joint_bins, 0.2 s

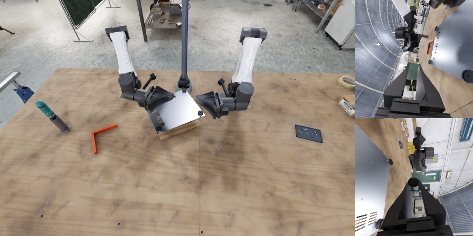R joints 19 -16 150 -33 31 78, 273 -46 203, 19 98 -9, -3 10 99, 26. L joints 10 -9 150 -46 16 84, 284 80 203, 10 -99 -2, 1 3 -100, 22. Camera 806 51 719, -62 -8 -78, -8 100 -4

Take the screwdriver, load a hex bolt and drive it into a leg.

124 107 121 188 141 94 80 99 111 132 162 126 102 75
